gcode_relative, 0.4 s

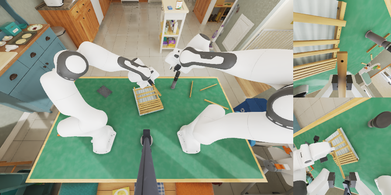R 480 -207 1105, 9 38 -92, -28 -88 -39, 27. L 471 -52 928, -15 -53 -84, 45 -79 42, 14. Head 0 60. Camera -93 0 1656, 50 0 -87, 0 -100 0

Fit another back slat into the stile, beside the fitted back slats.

T1 G91 G1 X0.1 Y24.9 Z-3.2 A7.8 B9.6 C-19.2 S26.8
T2 G91 G1 X17.5 Y8.9 Z12.2 A-7.2 B17.0 C13.9 S0.0
